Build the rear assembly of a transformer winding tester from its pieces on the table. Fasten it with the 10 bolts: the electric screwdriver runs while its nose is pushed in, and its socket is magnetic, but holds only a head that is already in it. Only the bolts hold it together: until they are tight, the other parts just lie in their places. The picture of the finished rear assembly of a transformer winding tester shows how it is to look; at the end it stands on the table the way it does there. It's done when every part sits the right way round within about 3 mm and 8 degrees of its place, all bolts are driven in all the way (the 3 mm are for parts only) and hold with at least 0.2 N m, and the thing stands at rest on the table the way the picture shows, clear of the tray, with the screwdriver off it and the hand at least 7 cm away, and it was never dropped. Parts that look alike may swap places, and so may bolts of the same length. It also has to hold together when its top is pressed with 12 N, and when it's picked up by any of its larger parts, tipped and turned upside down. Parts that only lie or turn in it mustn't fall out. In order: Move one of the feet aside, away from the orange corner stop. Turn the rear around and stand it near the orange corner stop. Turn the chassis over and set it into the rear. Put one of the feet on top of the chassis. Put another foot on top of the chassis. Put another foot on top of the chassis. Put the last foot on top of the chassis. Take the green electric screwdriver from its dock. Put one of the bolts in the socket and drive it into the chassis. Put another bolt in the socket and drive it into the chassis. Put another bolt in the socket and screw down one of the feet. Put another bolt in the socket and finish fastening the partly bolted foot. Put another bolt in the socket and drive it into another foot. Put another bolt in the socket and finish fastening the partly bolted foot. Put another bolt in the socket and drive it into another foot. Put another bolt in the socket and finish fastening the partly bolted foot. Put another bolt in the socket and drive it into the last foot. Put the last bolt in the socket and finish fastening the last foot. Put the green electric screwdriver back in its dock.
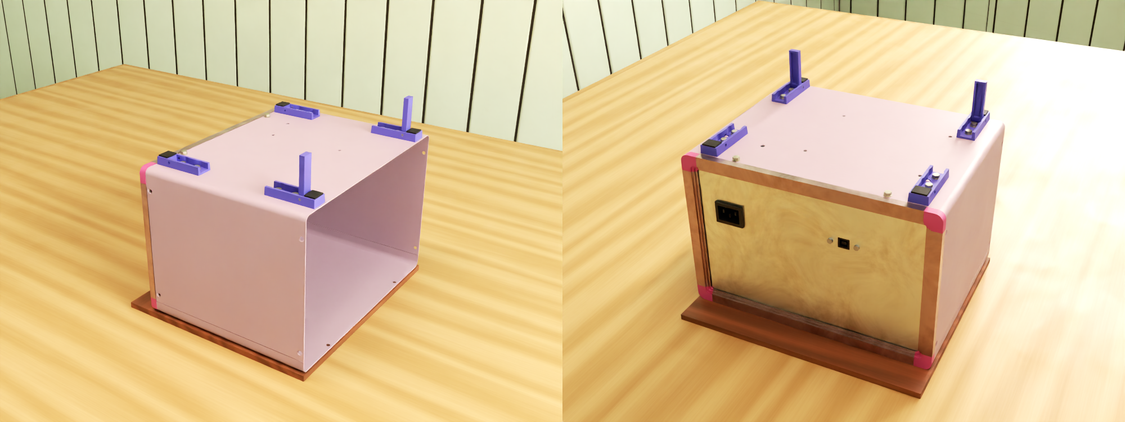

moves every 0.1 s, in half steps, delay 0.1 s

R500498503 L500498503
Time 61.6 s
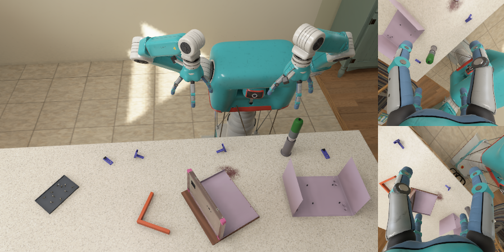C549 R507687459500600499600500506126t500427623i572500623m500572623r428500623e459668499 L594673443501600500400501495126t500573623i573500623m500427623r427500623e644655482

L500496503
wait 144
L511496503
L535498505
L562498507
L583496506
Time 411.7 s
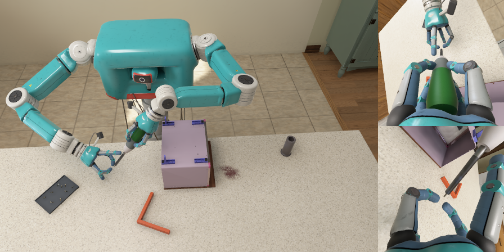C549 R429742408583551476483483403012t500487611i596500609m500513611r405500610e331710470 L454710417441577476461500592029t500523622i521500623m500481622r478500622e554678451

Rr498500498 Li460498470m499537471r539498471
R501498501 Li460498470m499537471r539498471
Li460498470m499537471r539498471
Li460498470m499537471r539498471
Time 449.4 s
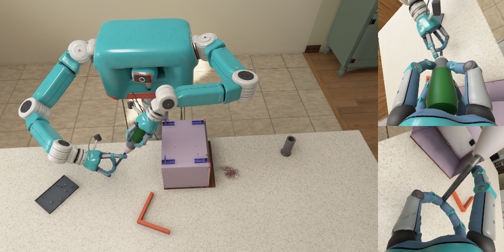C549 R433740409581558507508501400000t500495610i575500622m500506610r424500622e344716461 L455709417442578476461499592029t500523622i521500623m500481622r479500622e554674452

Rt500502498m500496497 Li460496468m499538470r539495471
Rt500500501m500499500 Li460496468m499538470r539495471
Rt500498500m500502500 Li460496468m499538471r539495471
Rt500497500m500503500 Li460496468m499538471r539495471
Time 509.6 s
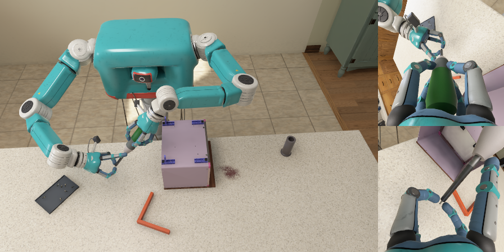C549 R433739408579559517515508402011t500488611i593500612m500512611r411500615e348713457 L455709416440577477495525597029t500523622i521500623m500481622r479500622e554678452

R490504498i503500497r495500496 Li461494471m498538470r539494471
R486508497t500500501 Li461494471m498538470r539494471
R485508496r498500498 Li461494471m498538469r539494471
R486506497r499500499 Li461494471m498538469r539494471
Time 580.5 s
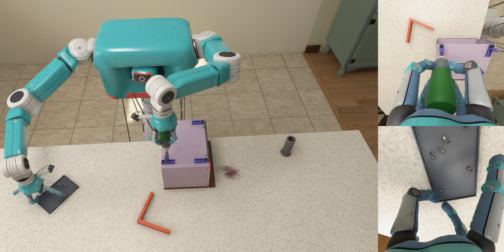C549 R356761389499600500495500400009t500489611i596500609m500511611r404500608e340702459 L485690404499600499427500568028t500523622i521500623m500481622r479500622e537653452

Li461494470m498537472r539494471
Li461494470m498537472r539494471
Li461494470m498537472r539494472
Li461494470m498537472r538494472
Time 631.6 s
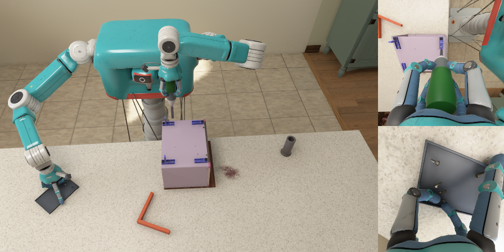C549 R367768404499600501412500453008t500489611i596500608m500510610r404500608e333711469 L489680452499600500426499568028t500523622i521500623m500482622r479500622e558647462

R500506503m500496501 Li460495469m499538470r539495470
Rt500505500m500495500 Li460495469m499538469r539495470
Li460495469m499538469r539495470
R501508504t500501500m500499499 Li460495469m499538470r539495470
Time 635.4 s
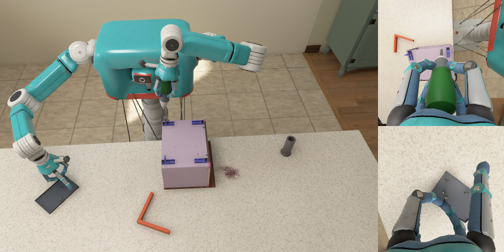C549 R378751405526597502434519428000t500495611i583500619m500506611r421500620e333711469 L482678445481598493435494576028t500523622i521500623m500482622r479500622e558651461

R602470507485462464500 L457556450483518525500i460495469m499538469r539495470
R599478510485464464500 L458562451484516524500i460495469m499538469r539495470
R596484510482466464500 L460564453485514522500i460495470m499538470r539495470
R595488509479466464500 L461564457484514521500i460495470m499538470r539495470
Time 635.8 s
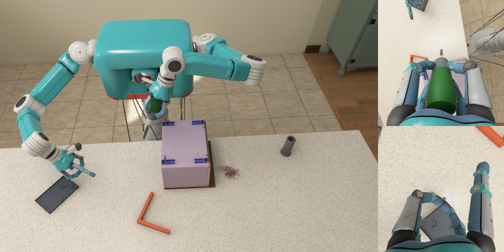C549 R400745407550587504464525410000t500495611i583500619m500506611r425500622e338716466 L472690433462591485448492585028t500523622i521500623m500482622r479500622e559663457

R590488507477468464500 L461562460481514521500i460495470m499538470r539495470
R581490506475472466500 L461558463481512521500i460495469m499538469r539495470
R564492505475476468500 L462544467484510518500i460495469m499538469r539495470
R548492504479480473500 L464530471487510515500i460495469m499538469r539495470
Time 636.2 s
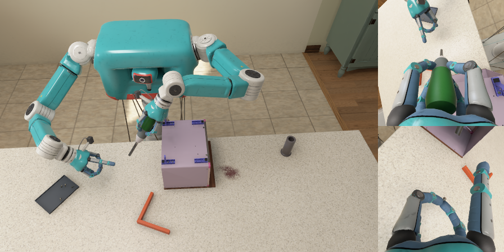C549 R420742408569572505492514401000t500495611i583500619m500506611r425500622e346725465 L464704423447582479457496590028t500523622i521500623m500482622r479500622e559676454

R531490503483484480500 L468514475491506511500i460495470m499538470r539495470
R520492503488490484500 L473502478496502504500i460495470m499538470r539495470
R508494503492494489500 L483496488i460495470m499538470r539495470
R503496503 L493494498i460495469m499538469r539495470
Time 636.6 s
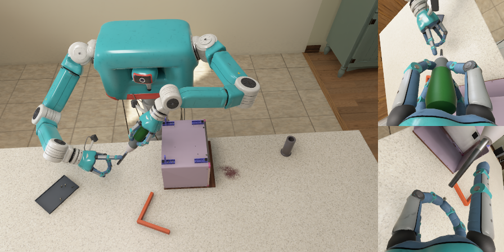C549 R428741408580560505505502400000t500495611i583500619m500506611r425500622e350730466 L457708417440576476462499592028t500523622i521500623m500482622r479500622e555682452

Li460495469m499538469r539495470
Li460495470m499538470r539495470
Li461495470m499538470r539495470
Li460495470m499538470r539495470
Li460495470m499538470r539495470
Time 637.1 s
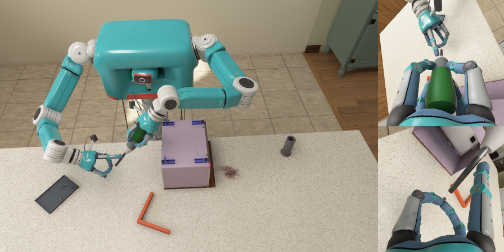C549 R429741408581558505506500400000t500495611i583500619m500506611r425500622e350730466 L456708416440576476462499592028t500523622i521500623m500482622r479500622e554682451

Li460495470m499538470r539495470
Li460495469m499538469r539495470
Li460495469m499538469r539495470
Li460495470m499538470r539495470
Li461495470m499538470r539495470
Li460495470m499538470r539495470
Li460495470m499538470r539495470
Li460495470m499538470r539495470
Li460495470m499538470r539495470
Li460495470m499538470r539495470
Li460495470m499538470r539495470
Li460495470m499538470r539495470
Li460495470m499538470r539495470
Li460495470m499538470r539495470
Li460495470m499538470r539495470
Li460495470m499538470r539495470
Li460495470m499538470r539495470
Li460495470m499538470r539495470
Li460495470m499538470r539495470
Li460495470m499538470r539495470
Li460495470m499538470r539495470
Li460495470m499538470r539495470
Li460495470m499538470r539495470
Li460495470m499538470r539495470
Li460495470m499538470r539495470
Li460495470m499538470r539495470
Li460495470m499538470r539495470
Rm500490493 Li460495470m499538470r539495470
L500494503503496503500i460495470m499538470r539496470
L499496504514482506500i460495470m499538470r539496470
L500498506524468510500i460495470m499538470r539496470
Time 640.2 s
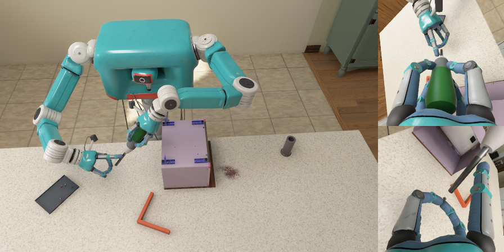C549 R429741408581558505506500400000t500495611i583500619m500506611r425500622e350730466 L456708416440576476459496591028t500523622i521500623m500482622r479500622e555682451

L498498507528462512500i460496470m499538470r539496470
L498496507528464512500i460496470m499538470r539496470
L498496507522470509500i460496470m499538470r539496470
L500496506515478507500i460496470m499538470r539496470
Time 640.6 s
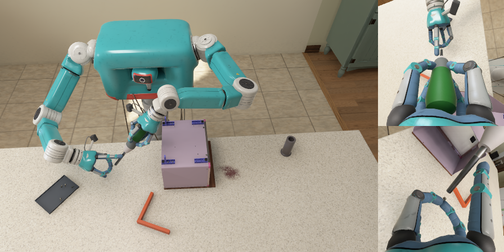C549 R429741408581559505506500400000t500495611i583500619m500506611r425500622e350730466 L455709417440576476438475575028t500523622i521500623m500482622r479500622e554683451

L499496504508488503500i460496470m499538470r539496470
L500496503i460496470m499538470r539496470
Li460496470m499538470r539496470
Li460496470m499538470r539496470
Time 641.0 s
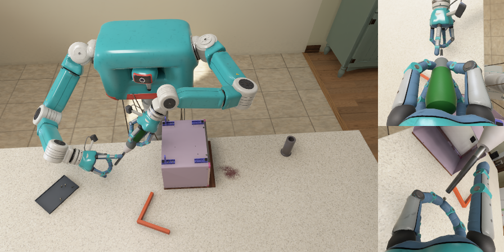C549 R429741408581558505506500400000t500495611i583500619m500506611r425500622e350730466 L455709418440576475433470568028t500523622i521500623m500482622r479500622e554683451

Li460496470m499538470r539496470
Li460496470m499538470r539496470
Li460496470m499538470r539496470
Li460496470m499538470r539496470
Li460496470m499538470r539496470
Li460496470m499538470r539496470
Li460496470m499538470r539496470
Li460496470m499538470r539496470
Li460496470m499538470r539496470
Li460496470m499538470r539496470
Li460496470m499538470r539496470
Li460496470m499538470r539496470
Li460496470m499538470r539496470
Li460496470m499538470r539496470
Li460496470m499538470r539496470
Li460496470m499538470r539496470
Li460496470m499538470r539496470
Li460496470m499538470r539496470
Li460496470m499538470r539496470
Li460496470m499538470r539496470
Li460496470m499538470r539496470
Li460496470m499538470r539496470
Li460496470m499538470r539496470
Li460496470m499538470r539496470
Li460496470m499538470r539496470
Li460496470m499538470r539496470
Li460496470m499538470r539496470
Li460496470m499538470r539496470
Li460496470m499538470r539496470
Li460496470m499538470r539496470
R501498501499502501500 Li460496470m499538470r539496470
R506500503496504499500 Li460496470m499538470r539496470
R508502503494506497500 Li460496470m499538470r539496470
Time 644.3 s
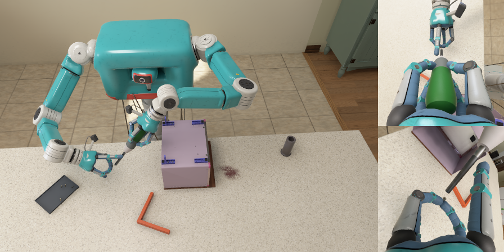C549 R429741408581559504505499400000t500495611i583500619m500506611r425500622e350730466 L455709418440576475433470568028t500523622i521500623m500482622r479500622e554683451

R510500502494508497500 Li460496470m499538470r539496470
R508498500496506499500 Li460496470m499538470r539496470
R507492502 Li460496470m499538470r539496470
R506492503 Li460496470m499538470r539496470
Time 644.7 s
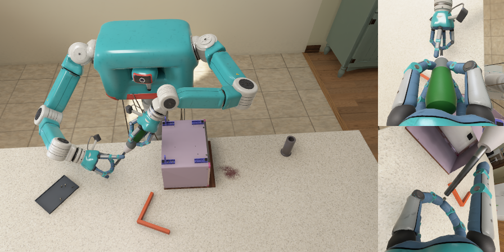C549 R431741408582557499501496400000t500495611i583500619m500506611r425500622e350732468 L455709418440576475433470568028t500523622i521500623m500482622r479500622e554683451

R506492503 Li460496470m499538470r539496470
R504494504 Li460496470m499538470r539496470
R501494504 Li461496470m499538470r539496470
R500494506 Li461496470m499538470r539496470
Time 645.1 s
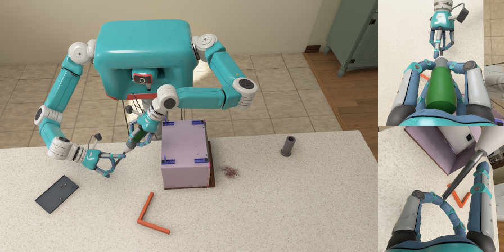C549 R432740408582557499501496400000t500495611i583500619m500506611r425500622e351732467 L455709418440576475433470568028t500523622i521500623m500482622r479500622e554683451

Li460496470m499537471r539496470
R501494504 Li460496470m499537471r539496470
R500494506 Li461496470m499538470r539496470
Li461496470m499538470r539496470
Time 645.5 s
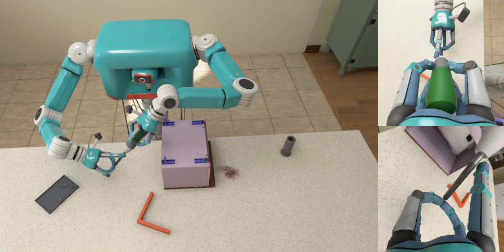C549 R432740409582557499501496400000t500495611i583500619m500506611r425500622e350732468 L455709418440576475433470568028t500523622i521500623m500482622r479500622e554683451

R500494506 Li461496470m499538470r539496470
R501494504 Li461496470m499538470r539496470
R503494503 Li460496470m499538470r539496470
R503494500 Li460496470m499538470r539496470
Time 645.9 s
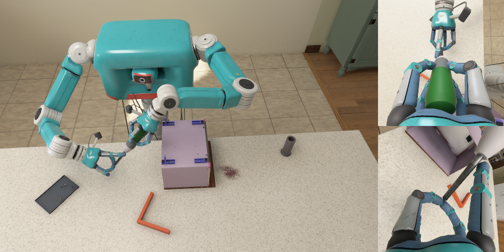C549 R432739409582557499501496400000t500495611i583500619m500506611r425500622e350732468 L455709418440576475433470568028t500523622i521500623m500482622r479500622e554683451

R504492499 Li460496470m499537470r539496470
R504492501496506499500 Li461496470m499537471r539496470
R503494503486518494500 Li461496470m499537471r539496470
Li461496470m499537471r539496470
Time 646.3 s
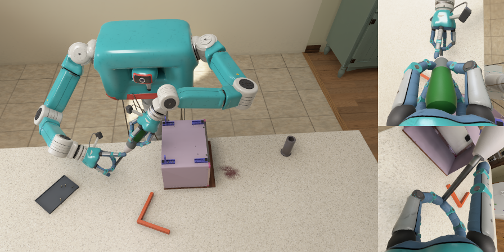C549 R433739409582557494498494400000t500495611i583500619m500506611r425500622e350732468 L455709418440576475433470568028t500523622i521500623m500482622r479500622e554683451

R500496503504496501500 Li461496470m499537471r539496470
R501496499515478507500 Lt500476486i461496470m499538470r539496470
R501496499520472509500 Li461496470m499538470r539496470
R499494501518476507500 Li461496470m499537471r539496470
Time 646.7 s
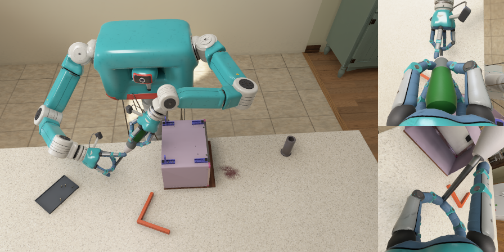C549 R433739409581558501503497400000t500495611i583500619m500506611r425500622e350732467 L455709417440576475433470568028t500523622i521500623m500482622r479500622e554683451

R497496503 Li461496470m499537472r539496470
Li461496470m499537471r539496470
R499500501 Li461496470m499538470r539496470
R499498501500500500500 Li461496470m499538470r539496470
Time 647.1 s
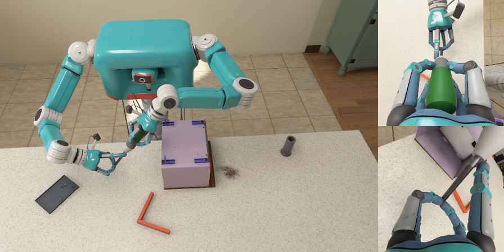C549 R432739409579560511511504401000t500495611i583500619m500506611r425500622e353728463 L455709418440576475433470568028t500523622i521500623m500481622r479500622e554683451

Li461496470m499537470r539496470
Li461496470m499537471r539496470
Li461496470m499537471r539496470
Li461496470m499538470r539496470
Li461496470m499538470r539496470
R500500500 Li461496470m499538470r539496470
Li461496470m499537471r539496470
Li461496470m499537471r539496470
Li461496470m499537471r539496470
Li461496470m499538470r539496470
Li461496470m499538470r539496470
Li461496470m499537471r539496470
R500496503 Li461496470m499537471r539496470
R501496504 Li461496470m499537471r539496470
Lt500476487i461496470m499537470r539496470
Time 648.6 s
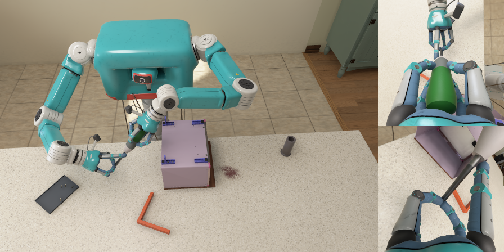C549 R432739409579560511511504401000t500495611i583500619m500506611r425500622e353728463 L455709418440576475433470568028t500523622i521500623m500481622r479500622e554683451

Li461496470m499538470r539496470
Rt500503497i501500500m500495496 Li460496470m499537471r539496470
Rt500501500m500499500 Li460496470m499537471r539496470
Rt500499500m500501500 Li461496470m499537471r539496470
Rt500497500m500503500 Li461496470m499538470r539496470
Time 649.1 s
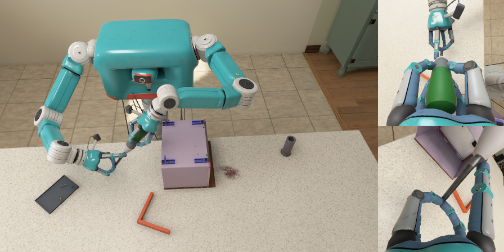C549 R432739409579560511511504401000t500495611i583500619m500506611r425500622e353728463 L455709418440576475433470568028t500523622i521500623m500481622r479500622e554683451

Rt500496500i499500501m500504500 L500494503500500503500i460496470m499538470r539496470
Rt500493500i503500498m500506500r495500498 Li460496470m499538470r539496470
Rt500495500i507500495r489500495 Li461496470m499537471r539496470
Ri506500496r485500491 Li461496470m499537471r539496470
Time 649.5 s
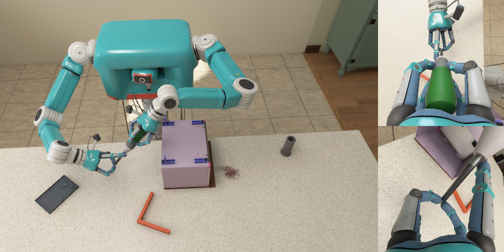C549 R432739409579560511511504401006t500491611i584500618m500510611r424500621e353728463 L455709418440576476434469568028t500523622i521500623m500482622r479500622e555683451

Ri509500493r487500492 Li461496470m499538470r539496470
Rr489500492 Li461496470m499538470r539496470
Ri506500494 Li461496470m499538470r539496470
R499500501i504500496r496500496 Li461496470m499537471r539496470
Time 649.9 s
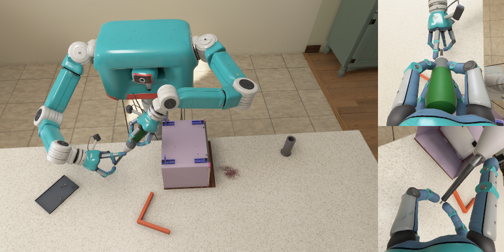C549 R432739409579560511511504401012t500488611i592500612m500513611r408500612e353728463 L455709418440576475434469568028t500523622i521500623m500482622r479500622e555683451

R494502500 Li461496470m499537471r539496470
R489504497r498500498 Li461496470m499538470r539496470
R486506497 Li461496470m499538470r539496470
R486506497 Li461496470m499538470r539496470
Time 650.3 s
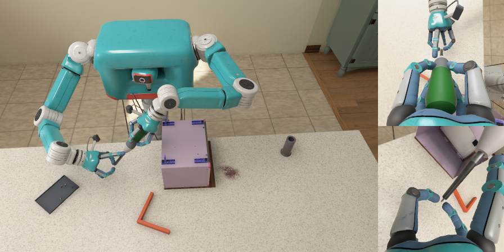C549 R431740409579560511511504401012t500488611i596500609m500513611r405500609e353728463 L455709418440576475434469568028t500523622i521500623m500481622r479500622e555683451

R489504497 Li461496470m499537471r539496470
Li461496470m499537471r539496470
Li461496470m499538470r539496470
Li461496470m499538470r539496470
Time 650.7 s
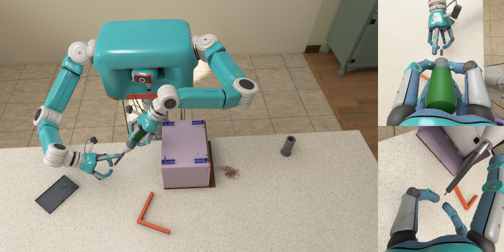C549 R429742408579560511511504401012t500488611i596500609m500513611r404500608e353729463 L455709418440576475434469568028t500523622i521500623m500482622r479500622e555683451

Li461496470m499538470r539496470
Li461496470m499537471r539496470
Li461496470m499537471r539496470
Li461496470m499538470r539496470
Li461496470m499538470r539496470
Li461496470m499538470r539496470
Li461496470m499537471r539496470
Li461496470m499537471r539496470
Li461496470m499538470r539496470
Li461496470m499538470r539496470
Li461496470m499538470r539496470
Li461496470m499537471r539496470
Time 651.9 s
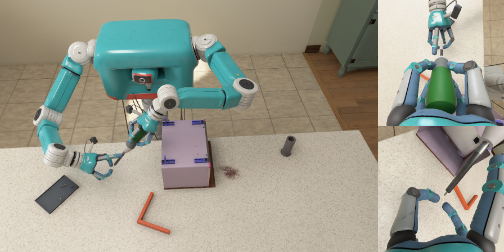C549 R429742408579560511511504401012t500488611i596500609m500513611r404500608e353729463 L455709418440576475434469568028t500523622i521500623m500481622r479500622e555683451

Li461496470m499537471r539496470
Li461496470m499538470r539496470
Li461496470m499538470r539496470
Li461496470m499538470r539496469
Li461496470m499537471r539496470
Li461496470m499537471r539496470
Li461496470m499538470r539496470
Li461496470m499538470r539496470
Li461496470m499538470r539496469
R499496501t500501500m500498500 L503494503i461496470m499537470r539496469
R484486501499498501500t500502499i500500501m500496498r501500501 L518486507500500497500i461496470m499537471r539496470
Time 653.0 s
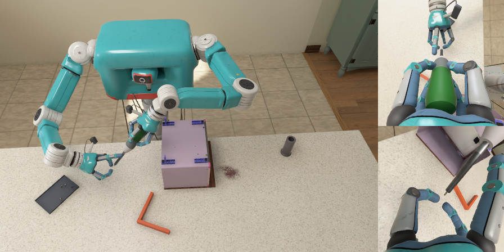C549 R429742408579560511511504401012t500488611i596500609m500513611r404500608e353729463 L455709418440576475434469568028t500523622i521500623m500482622r479500622e555683451

R468474498496496501500t500504497i498500502m500493496r503500503 L541476516503502494500i461496470m499537470r539496470
R463472497483488505500t500501500i501500500m500499500r500500501 L559464526506502492500i461496470m499538470r539496470
R468480495470478512500t500499501m500502501 L572456537507502490500i461496470m499538470r539496470
R468486492464470515500i501500499m500503502r499500499 L573446544507504490500i461496470m499538470r539496470e552458531
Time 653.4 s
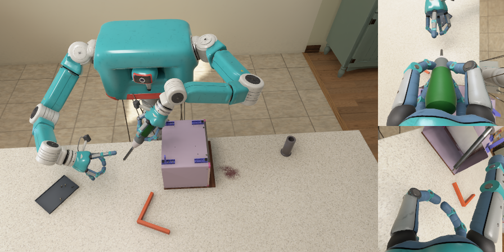C549 R423738407577563511518496402005t500490610i596500609m500509610r404500609e350726463 L465704422443579478433470568028t500523622i521500623m500482622r479500622e560680454

R465492492463468516500 L571438548509504489500i461496470m499537471r539496470
R461498491463466516500r498500498 L569436548507504487500i461496470m499537470r539496469
R459502489463464516500 L567438549506504489500i461496470m499538470r539496469
R458506488466464516500 L570438549507502490500i461496470m499538470r539496470
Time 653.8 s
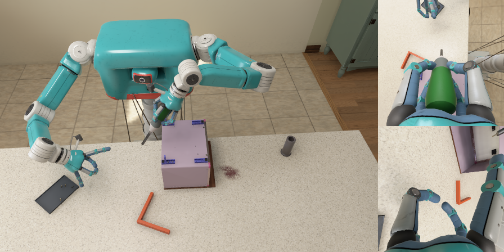C549 R414738404566575510543474413009t500489611i596500608m500511611r405500610e348720461 L480692431449585484432472568028t500523622i521500623m500482622r479500622e570671461

R456512489469464516500 L573440552509502489500i461496470m499538470r539496470
R456518487469462516500 L571444553509504486500i460496470m499538470r539496470
R456520481470460518500 L564452552510504485500i461496470m499538470r539496470
R458520480471458517500 L543482545510504485500i461496470m499538470r539496470
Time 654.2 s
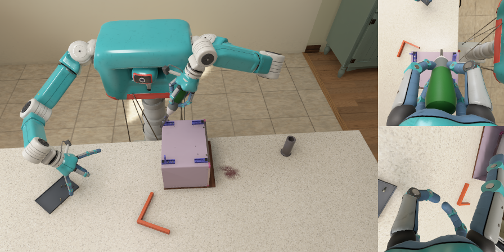C549 R405742401554584508568462437009t500489611i596500608m500511611r405500610e346716460 L495681442457590490431474568028t500523622i521500623m500482622r479500622e578664469

R456522481473458518500 L519512531510506485500i461496470m499538470r539496470
R456526481474458519500 L500528517509504489500i461496470m499538470r539496470
R458526480476456518500 L491528506i460496470m499538470r539496470
R459526481478456518500 L494516503i460496470m499538470r539496470
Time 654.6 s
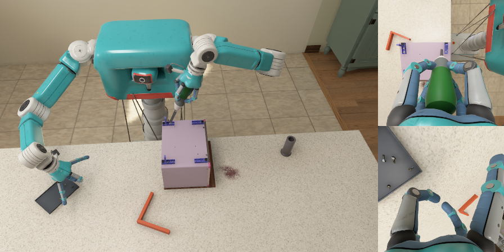C549 R395748396540591505588463469009t500489611i596500608m500511611r405500610e346713459 L499685448465594497431476569028t500523622i521500623m500482622r479500622e580663471

R461526482480456519500 Li460496470m499538470r539496470
R465526484481454518500 L500494503500500500500i460496470m499538470r539496470
R465526484483454520500 L500496503i460496470m499538470r539496470
R466524485486454520500 Li460496470m499538470r539496470
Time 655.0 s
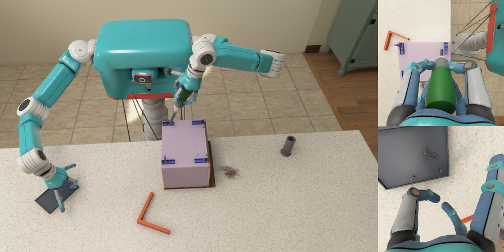C549 R387753393528596503596472501009t500489611i596500608m500511611r405500610e346711457 L499686448465594498431476568028t500523622i521500623m500482622r479500622e580664471

R468520487488452520500 Li460496470m499538470r539496470
R472516488488454520500 Li460496470m499538470r539496470
R473512490490458518500 Li460496470m499538470r539496470
R477506494493462515500 Li460496470m499538470r539496470
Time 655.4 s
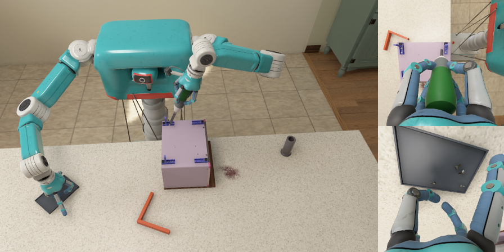C549 R379759389511599501591490540009t500489611i596500608m500511611r405500610e348709456 L498687448465594498431476568028t500523622i521500623m500482622r479500622e580664471

R483504497497468514500 Li460496470m499538470r539496470
R489504497497474511500 Li460496470m499538470r539496470
R493502498497480508500 Li460496470m499538470r539496470
R496498501499488504500 Li460496470m499538470r539496470
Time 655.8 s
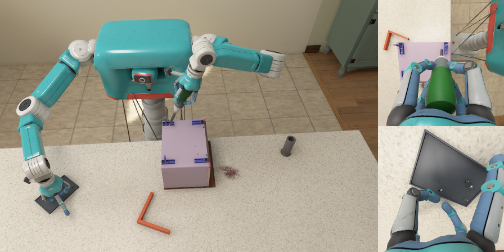C549 R375761387502600499580499560009t500489611i596500608m500511611r405500610e348708455 L498687448465594498431476568028t500523622i521500623m500482622r479500622e580664471

Li460496470m499538470r539496470
Li460496470m499538470r539496470
R500496500 Li460496470m499538470r539496470
Li460496470m499538470r539496470
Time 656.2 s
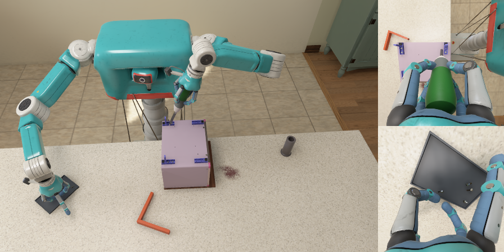C549 R375761387500600499578500563009t500489611i596500608m500511611r405500610e348708455 L498686448465594498431476568028t500523622i521500623m500482622r479500622e580664471

Li460496470m499538470r539496470
Li460496470m499538470r539496470
Li460496470m499538470r539496470
Li460496470m499538470r539496470
Li460496470m499538470r539496470
Li460496470m499538470r539496470
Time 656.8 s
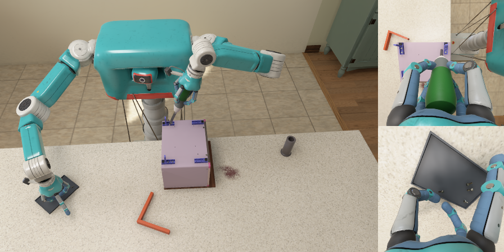C549 R375761387500600499578500563009t500489611i596500608m500511611r405500610e348708455 L498686448465594498431476568028t500523622i521500623m500482622r479500622e580664471

Li460496470m499538470r539496470
Li460496470m499538470r539496470
Li460496470m499538470r539496470
Li460496470m499538470r539496470
Li460496470m499538470r539496470
Li460496470m499538470r539496470
Li460496470m499538470r539496470
Li460496470m499538470r539496470
Li460496470m499538470r539496470
Li460496470m499538470r539496470
Li460496470m499538470r539496470
L498496507i460496470m499538470r539496470
L498496510i460496470m499538470r539496470
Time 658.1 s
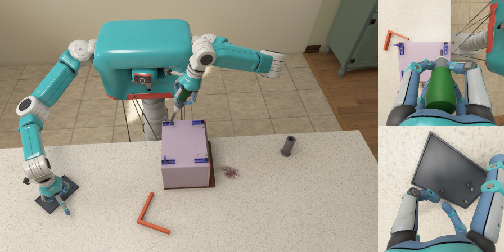C549 R375761387500600499578500563009t500489611i596500608m500511611r405500610e348708455 L498687448465594498431476568028t500523622i521500623m500482622r479500622e580664471

L497498511i460496470m499538470r539496470
L497498511i460496470m499538470r539496470
L497498514i460496470m499538470r539496470
L497498514i460496470m499538470r539496470
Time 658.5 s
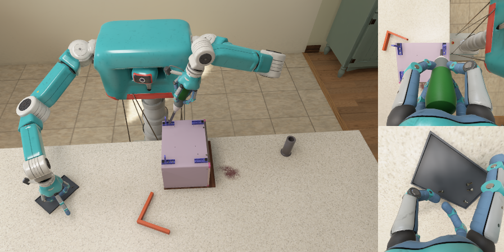C549 R375761387500600499578500563009t500489611i596500608m500511611r405500610e348708455 L498687450465594498431476568028t500523622i521500623m500482622r479500622e580664471

L496500513i460496470m499538470r539496470
L494502511i460496470m499538470r539496470
L494502508i460496470m499538470r539496470
L496502504i460496470m499538470r539496470
